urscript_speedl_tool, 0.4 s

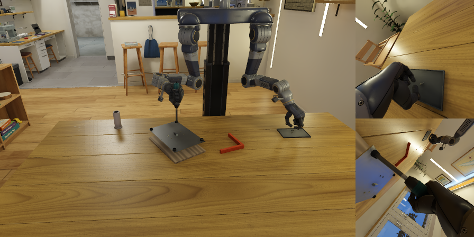R -19 468 1137, -4 10 -99, 99 14 -3, 0, tips 35 64 103, 20 38 68, 5 37 68, -9 33 63, -22 32 60. L 622 650 1174, 1 100 -1, -66 1 75, 1, tips 17 -35 106, 18 -59 108, 6 -43 74, -10 -40 66, -22 -39 60. Base. Camera 677, -1 44 90, 100 2 0

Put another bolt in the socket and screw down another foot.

speedl(in_tool([0.000, 0.000, 0.000, 0.00, 0.00, 0.00]), a=5) # right
rq_move(255) # right
set_thumb([0.000, 0.000, 0.000]) # right
set_index([0.000, 0.000, 0.000]) # right
set_middle([0.000, 0.000, 0.000]) # right
set_ring([0.000, 0.000, 0.000]) # right
set_little([0.000, 0.000, 0.000]) # right
speedl(in_tool([0.003, 0.004, 0.002, 0.00, -0.01, -0.47]), a=5) # left
rq_move(251) # left
set_thumb([0.000, 0.000, 0.000]) # left
set_index([0.000, 0.000, 0.000]) # left
set_middle([0.000, 0.000, 0.000]) # left
set_ring([0.000, 0.000, 0.000]) # left
set_little([0.000, 0.000, 0.000]) # left
set_base([0.000, 0.000, 0.000])
